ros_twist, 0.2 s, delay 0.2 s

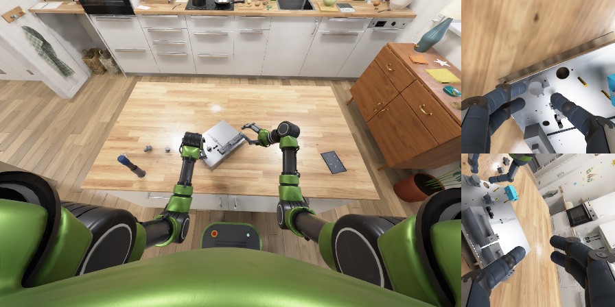R 615 -55 217, 52 81 -28, 43 3 90, 32, tips 0 -25 145, 12 24 147, -12 23 147. L 548 184 94, 1 -9 -100, 95 30 -2, 31, tips 0 25 145, 12 -24 146, -12 -24 146. Base. Camera 100 2 876, 50 2 -87, 4 -100 0

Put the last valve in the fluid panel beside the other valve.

right_twist: {linear: {x: -0.087, y: 0.116, z: -0.068}, angular: {x: 0.65, y: -0.09, z: 0.53}}
right_gripper: {position: 0.032}
right_thumb: {thumb_x: 0.000, thumb_y: 0.000, thumb_z: 0.000}
right_index: {index_x: 0.000, index_y: 0.000, index_z: 0.000}
right_middle: {middle_x: 0.000, middle_y: 0.000, middle_z: 0.000}
left_twist: {linear: {x: 0.014, y: 0.048, z: 0.022}, angular: {x: -0.74, y: -0.06, z: 0.93}}
left_gripper: {position: 0.034}
left_thumb: {thumb_x: 0.000, thumb_y: 0.000, thumb_z: 0.000}
left_index: {index_x: 0.000, index_y: 0.000, index_z: 0.000}
left_middle: {middle_x: 0.000, middle_y: 0.000, middle_z: 0.000}
cmd_vel: {linear: {x: 0.000, y: 0.000}, angular: {z: 0.00}}
